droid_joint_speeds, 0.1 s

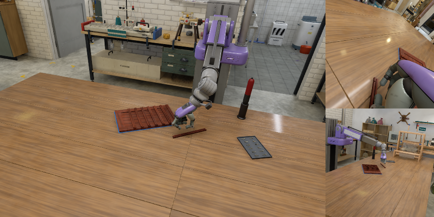R joints -1 77 193 -31 -65 83, 772 -63 41, 5 12 -99, 35 -93 -9, 6, tips 17 30 104, 18 65 105, 6 36 86, -9 31 78, -18 32 70. Torso joints 655. Base. Camera 1623 38 663, -83 -20 -52, -27 96 5

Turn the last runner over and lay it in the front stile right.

[-0.04, 0.01, 0.022, -0.05, -0.24, 0.65, 0.94, 0.000, 0.000, 0.000, 0.000, 0.000, 0.000, 0.000, 0.000, 0.000, 0.000, 0.000, 0.000, 0.000, 0.000, 0.000, 0.000, 0.000, 0.000, 0.00]
